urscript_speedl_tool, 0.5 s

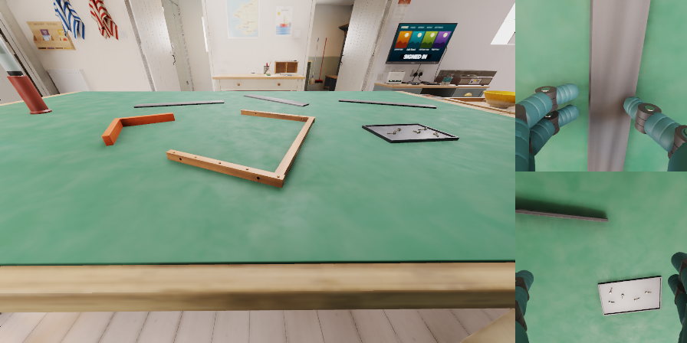R 398 -26 222, 0 100 0, -100 0 -1, 126, tips 0 -75 146, 12 74 147, -12 74 147. L -614 116 303, -3 100 -3, 70 4 71, 43, tips 0 31 146, 12 -29 146, -12 -29 146. Base. Camera 138, 0 54 84, 100 0 0

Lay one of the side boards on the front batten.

speedl(in_tool([0.000, 0.000, 0.000, 0.00, 0.00, 0.00]), a=5) # right
rq_move(0) # right
set_thumb([0.000, 0.000, 0.000]) # right
set_index([0.000, 0.000, 0.000]) # right
set_middle([0.000, 0.000, 0.000]) # right
speedl(in_tool([0.000, 0.011, 0.008, -0.01, 0.00, 0.00]), a=5) # left
rq_move(166) # left
set_thumb([0.000, 0.000, 0.000]) # left
set_index([0.000, 0.000, 0.000]) # left
set_middle([0.000, 0.000, 0.000]) # left
set_base([0.000, 0.000, 0.000])
